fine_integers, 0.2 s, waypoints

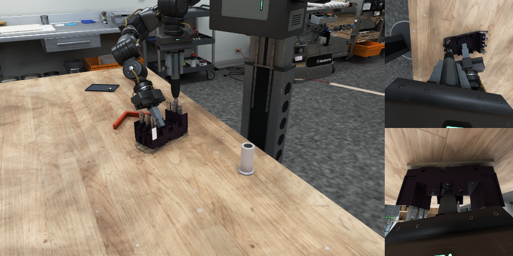R 574 -18 62, 7 64 -76, -98 -11 -18, 0. L 502 -13 236, 1 0 -100, 92 -38 0, 29. Base. Camera 1236 738 540, -66 -61 -44, -67 74 -1
57440,-1807,6220,-19186,16160,5165,0,50199,-1258,23627,26137,17422,99,2881,0,0,0

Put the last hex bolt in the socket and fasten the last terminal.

57404,-1858,5330,-19281,16257,5161,2,50230,-1268,24112,26185,17462,-59,0,-8,-1,5
